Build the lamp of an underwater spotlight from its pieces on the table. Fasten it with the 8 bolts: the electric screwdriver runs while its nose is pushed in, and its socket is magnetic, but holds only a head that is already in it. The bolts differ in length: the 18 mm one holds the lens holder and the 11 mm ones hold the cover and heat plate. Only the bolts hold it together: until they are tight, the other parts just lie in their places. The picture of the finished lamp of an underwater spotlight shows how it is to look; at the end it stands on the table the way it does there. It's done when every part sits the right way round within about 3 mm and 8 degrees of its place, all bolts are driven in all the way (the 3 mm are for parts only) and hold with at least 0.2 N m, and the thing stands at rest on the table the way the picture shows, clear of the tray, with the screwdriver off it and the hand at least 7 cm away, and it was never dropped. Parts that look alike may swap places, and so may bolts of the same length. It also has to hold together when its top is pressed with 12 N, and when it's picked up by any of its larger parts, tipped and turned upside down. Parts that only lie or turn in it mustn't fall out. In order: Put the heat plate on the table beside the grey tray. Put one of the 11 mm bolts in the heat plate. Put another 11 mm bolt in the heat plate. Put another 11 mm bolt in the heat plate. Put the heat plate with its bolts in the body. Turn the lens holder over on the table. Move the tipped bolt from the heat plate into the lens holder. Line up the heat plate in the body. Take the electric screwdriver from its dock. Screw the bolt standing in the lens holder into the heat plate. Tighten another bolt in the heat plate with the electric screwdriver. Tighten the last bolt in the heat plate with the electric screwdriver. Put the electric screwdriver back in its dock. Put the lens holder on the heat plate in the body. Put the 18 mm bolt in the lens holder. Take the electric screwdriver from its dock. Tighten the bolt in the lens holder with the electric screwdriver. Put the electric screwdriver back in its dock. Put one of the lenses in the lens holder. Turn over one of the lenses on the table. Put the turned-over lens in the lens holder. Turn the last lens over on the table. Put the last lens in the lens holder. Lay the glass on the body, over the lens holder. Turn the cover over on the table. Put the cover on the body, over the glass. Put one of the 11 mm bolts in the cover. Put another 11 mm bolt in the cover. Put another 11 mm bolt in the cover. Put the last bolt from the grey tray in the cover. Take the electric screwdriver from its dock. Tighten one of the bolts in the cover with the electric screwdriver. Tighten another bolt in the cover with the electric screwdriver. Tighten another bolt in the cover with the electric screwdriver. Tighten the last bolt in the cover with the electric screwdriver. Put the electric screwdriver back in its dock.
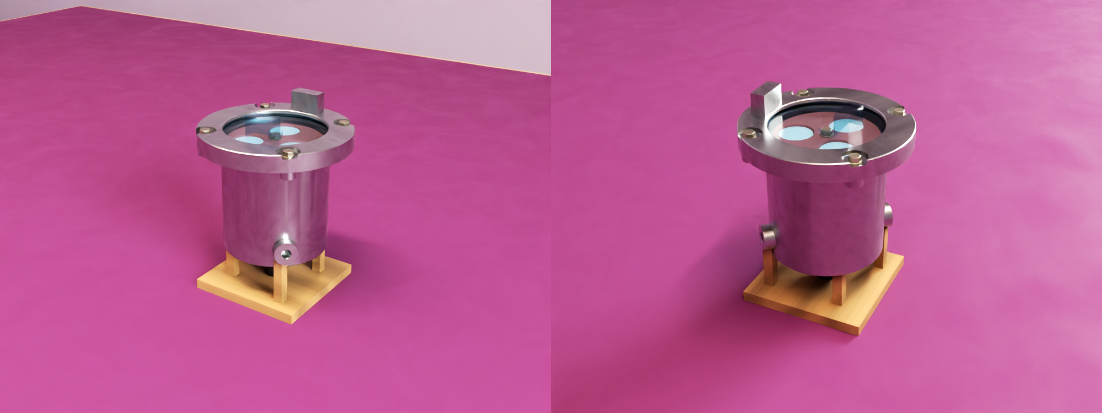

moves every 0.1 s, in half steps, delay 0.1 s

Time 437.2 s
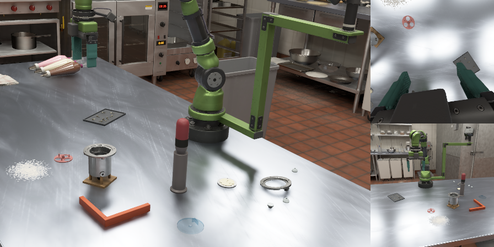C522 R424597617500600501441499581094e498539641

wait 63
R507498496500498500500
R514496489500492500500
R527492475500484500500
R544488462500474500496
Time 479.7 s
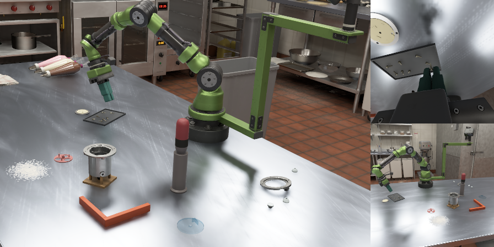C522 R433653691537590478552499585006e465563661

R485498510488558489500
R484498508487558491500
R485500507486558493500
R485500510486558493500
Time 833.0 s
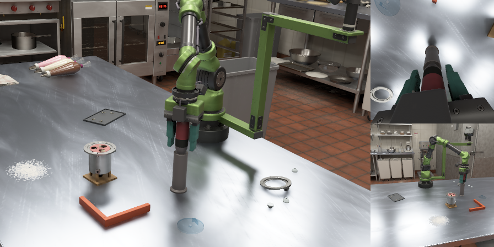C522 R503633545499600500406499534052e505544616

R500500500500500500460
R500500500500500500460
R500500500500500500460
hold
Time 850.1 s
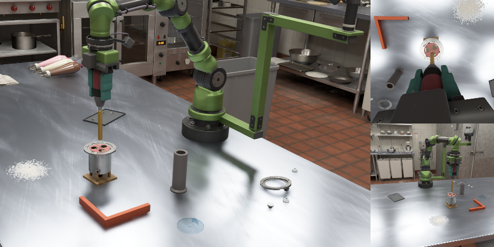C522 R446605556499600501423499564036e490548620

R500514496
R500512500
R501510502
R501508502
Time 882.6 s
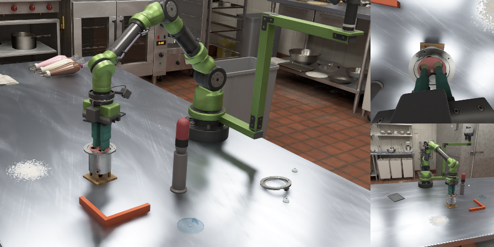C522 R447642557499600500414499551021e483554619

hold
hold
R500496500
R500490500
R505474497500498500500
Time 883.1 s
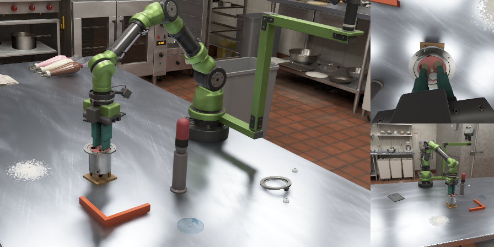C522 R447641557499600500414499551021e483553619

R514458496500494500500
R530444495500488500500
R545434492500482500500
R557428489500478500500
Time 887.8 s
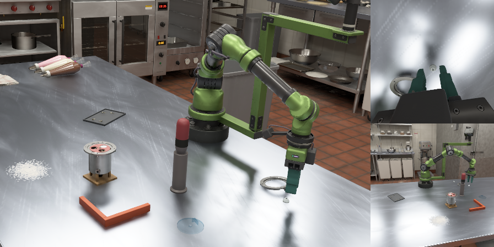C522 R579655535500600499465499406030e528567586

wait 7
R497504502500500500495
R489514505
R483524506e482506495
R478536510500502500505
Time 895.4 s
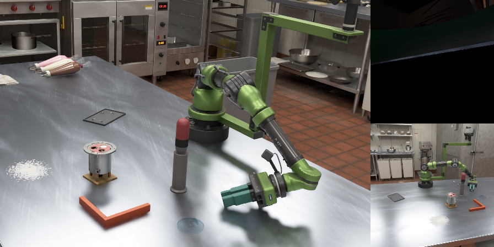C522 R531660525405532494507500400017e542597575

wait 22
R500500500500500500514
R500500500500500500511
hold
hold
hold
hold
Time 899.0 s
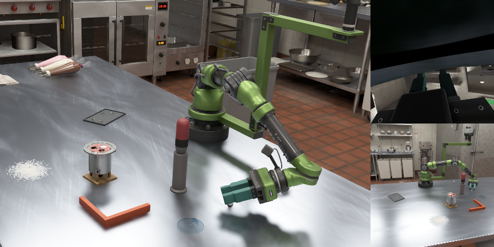C522 R531656523406534492508500400028e540594575

R514492441507474462497
R517498441510470453500e427486497
R520502449514466451500
R517502468516466451500
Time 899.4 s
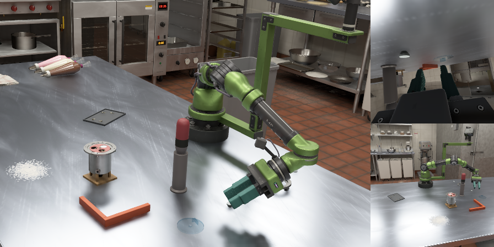C522 R534654512421558480526501403033e529590575

R517502486521466451500
R516502502522464453500e409500513
R514500515525466453500
R512498533528466456500
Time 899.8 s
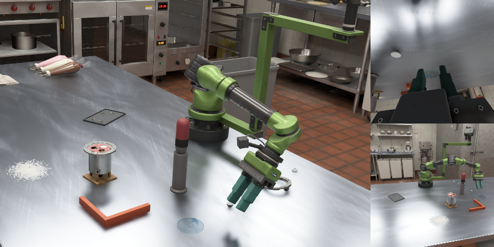C522 R538654508454585474551501414030e511588577

R511498550532466461500
R507498562532470465500e434514523
R506498568528474470500
R502498556521480477500
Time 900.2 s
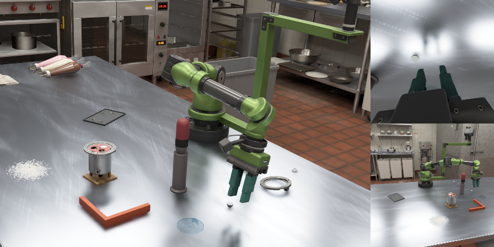C522 R540653518488599488571501429030e494589582

R502498537515488486500
R500500519508494495500
hold
hold
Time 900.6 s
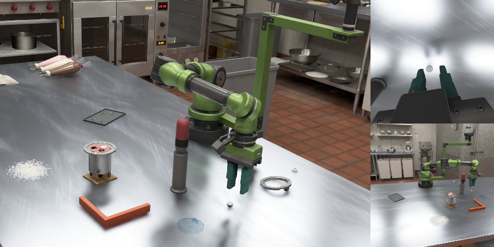C522 R541653527500600499578499438030e488591585

hold
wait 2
Re503492501
Re510468505
Re520448509
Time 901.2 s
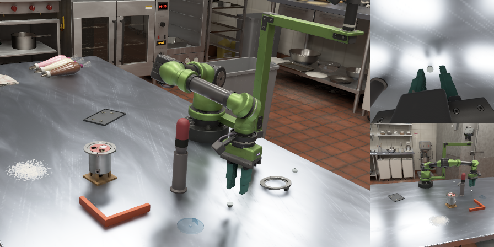C522 R540653527500600499578500438030e489587585

R500500500e526442512
Re531444511
Re534446512
Re538450511
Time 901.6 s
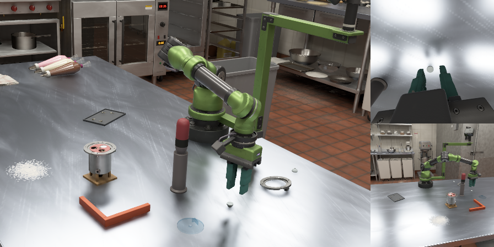C522 R540653527500600499578500438030e494578587

Re541454512
Re543458511
Re545462511
Re547466510
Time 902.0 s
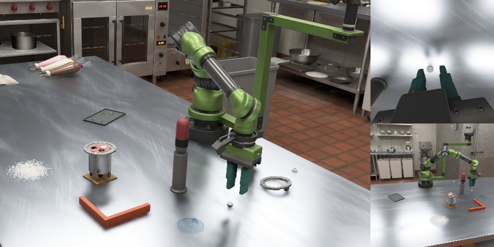C522 R540653527500600499578500438030e503568589

Re549470509
Re549476509
Re548480507
Re542484506
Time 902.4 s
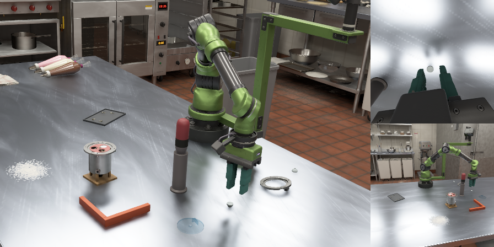C522 R540653527500600499578500438030e513561591

hold
hold
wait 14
R500500500500500500496
R496504498
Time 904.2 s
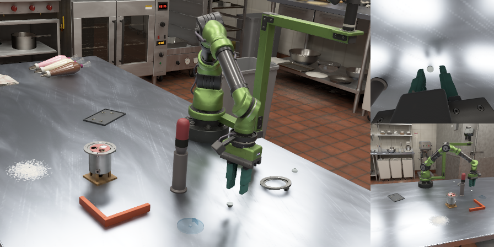C522 R540653527500600499578500438030e518559592

R488514493500502500500
R480524487500502500506
R475534483500502500500
R480534487500502500500
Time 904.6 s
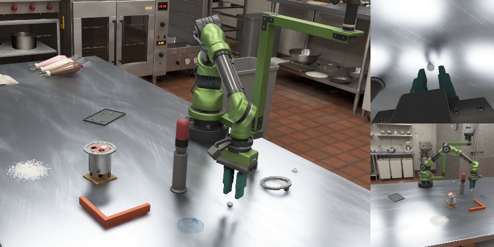C522 R537657525500600499578500437026e517561591

R488528493
R496518498
R499512498
R500508500
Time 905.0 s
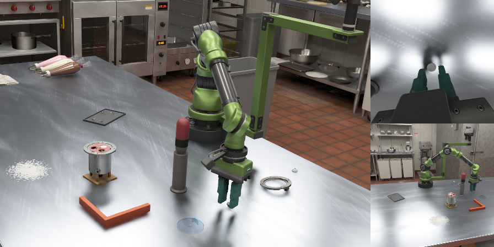C522 R535662523500600500577500436026e516565588

hold
hold
R500500500500500500487
hold
hold
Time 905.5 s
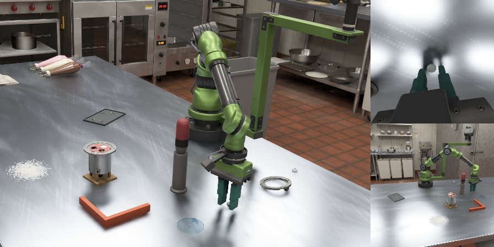C522 R535663523500600499577500436025e516565587

hold
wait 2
R502500499500500500494
hold
hold
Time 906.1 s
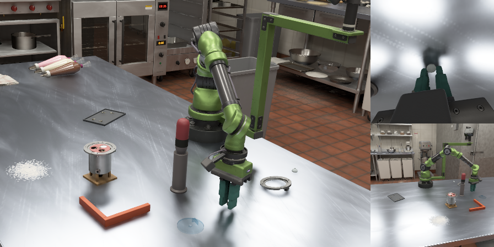C522 R535663523500600499577500436017e516565587

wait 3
R500498500
R501492502
R499482503500502500500
R495464503500504500500
R486444504500508500500
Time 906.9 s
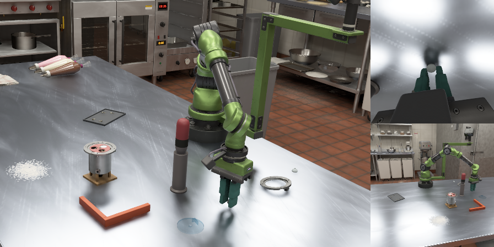C522 R535661523500600499577500436017e516564588

R477428508500514500500
R470420512500518500500
R465414513500522500500
R462412510502526499500
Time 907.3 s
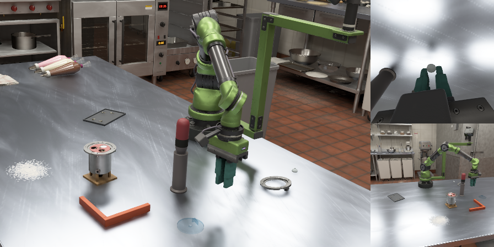C522 R530646525500600499570499429017e515557595

R460412512502526499500
R458412513501526502500
R455412512501528502500
R451416512500530500500
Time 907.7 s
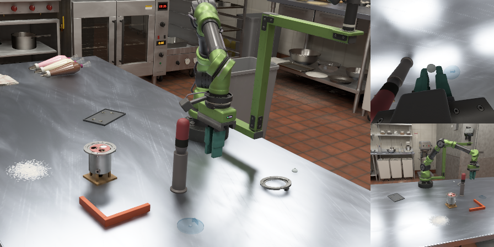C522 R520624528500600499552499415017e514549605

R446420516500534500500
R441426519502538499500
R433436522502542499500
R429446522501546502500
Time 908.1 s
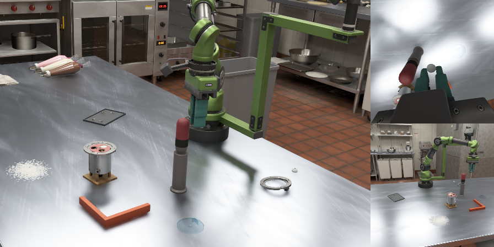C522 R509609531500600499531499405017e513546609

R422458524501550502500
R419466529500552500500
R415472531500554500500
R414480529500554500500
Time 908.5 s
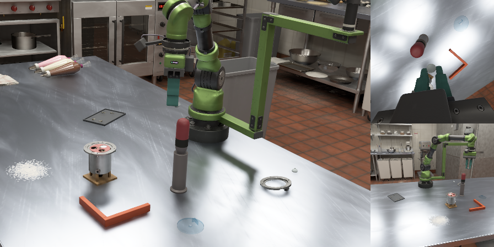C522 R492598537500600499494499400017e510544613

R414492529500556500500
R417510527501554502500
R421534522501550502500
R428554518500546500500
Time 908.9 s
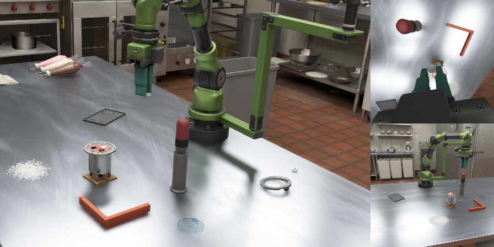C522 R474597543499600500453499412017e505545614

R434568519500542500500
R441576519500538500500e483512492
R447580517500534500500
R453576516500530500500
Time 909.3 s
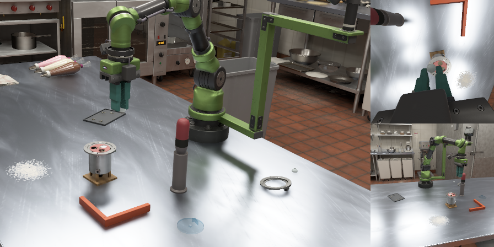C522 R459611548500600500427500432017e500547613

R459566514498528501500
R468554509499522503500
R478536507501514502500
R489520505500508500500
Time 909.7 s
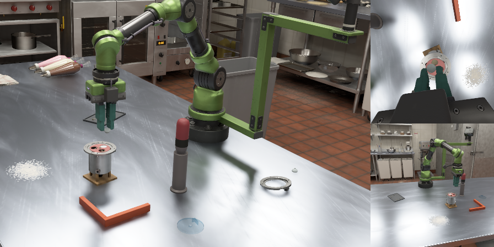C522 R450626550499600500414499449017e496551611

R497508502
hold
hold
R500498500
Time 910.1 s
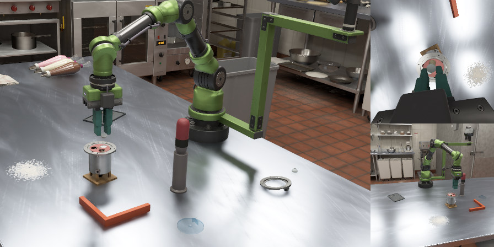C522 R448629551499600500412499452017e495551610

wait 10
R498504501
R498512504
R498524508
R496536512
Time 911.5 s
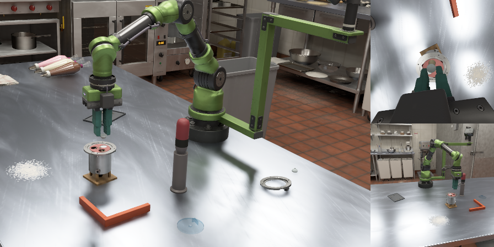C522 R448630552499600500412499452017e495551610

R491542513
R492540510
R497532507
R499522503
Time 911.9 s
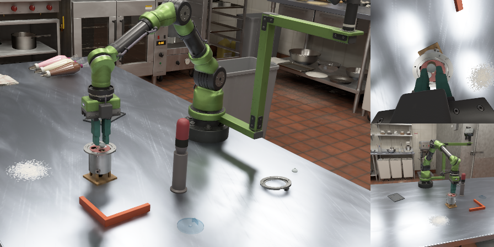C522 R447638554499600500412499452017e493553610

R500514500
R500508500
hold
R502502499
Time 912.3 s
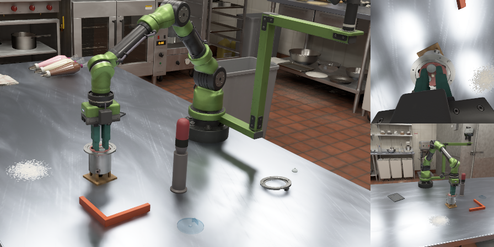C522 R446641554499600500412499452017e492553609

hold
hold
hold
hold
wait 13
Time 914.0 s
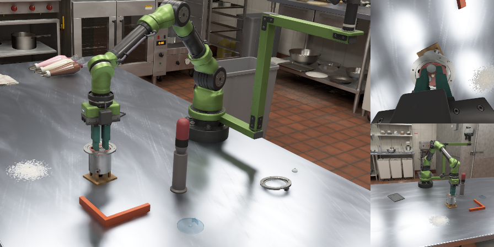C522 R446642554499600500412499452017e492553609

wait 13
R502502499500500500515
R502502499500500500504
hold
hold
hold
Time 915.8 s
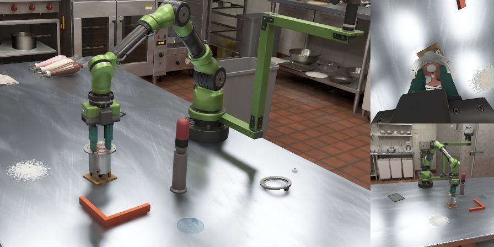C522 R447642554499600500412499452032e492553609

hold
hold
hold
R497500499
R497494499
